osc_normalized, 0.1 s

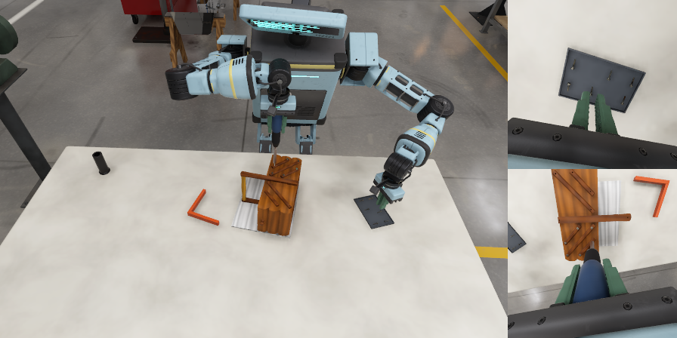R 382 -67 1100, 0 0 -100, 1 -100 0, 34. L 466 343 820, 0 0 -100, -93 -37 0, 11. Base. Camera 1283 -98 1823, -70 -4 -71, -5 100 0

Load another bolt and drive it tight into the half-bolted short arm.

[0.000, 0.000, 0.000, 0.000, 0.000, 0.000, 0.99, 0.000, 0.000, 0.000, 0.000, 0.000, 0.000, 0.80, 0.000, 0.000, 0.000]
